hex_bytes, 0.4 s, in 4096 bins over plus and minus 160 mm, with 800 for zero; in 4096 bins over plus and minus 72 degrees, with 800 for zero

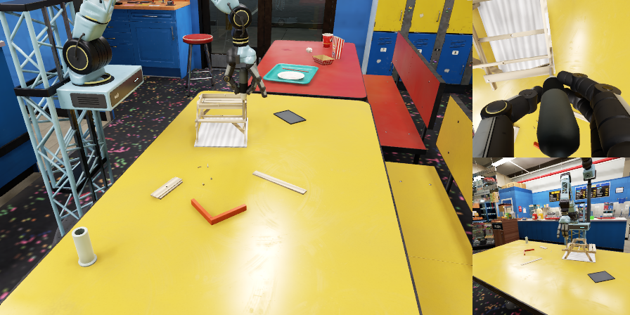R 20 483 1410, 3 100 1, 97 -3 -23, 25, tips 0 -22 175, 30 18 178, 0 26 178, -30 95 177. Base. Camera 729, 0 49 87, 100 1 0

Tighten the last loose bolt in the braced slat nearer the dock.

8057F88197FC7F98B9EF6800800800800800800800800800800800800800800800
